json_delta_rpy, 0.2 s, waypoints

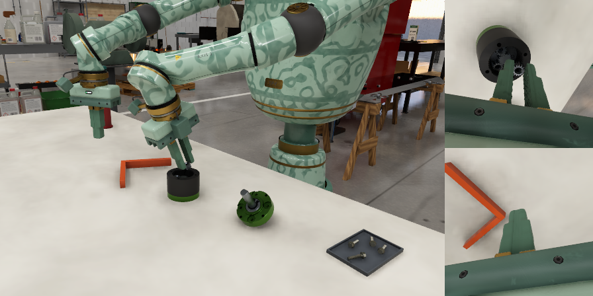R 546 -230 102, 0 0 -100, 52 -86 0, 0. L 464 15 81, -37 0 -93, -93 -3 36, 15. Base. Camera 915 600 367, -66 -68 -33, -72 69 3

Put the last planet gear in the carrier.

{"right": {"position": {"x": -0.6, "y": 0.5, "z": -0.2}, "rotation": {"roll": 0.0, "pitch": -0.5, "yaw": 0.0}}, "left": {"position": {"x": -0.4, "y": 0.2, "z": -9.0}, "rotation": {"roll": 0.1, "pitch": -0.4, "yaw": 0.0}, "grip": 0.00}, "base": {"forward": 0.3, "left": 0.0, "turn_left": 0.0}}
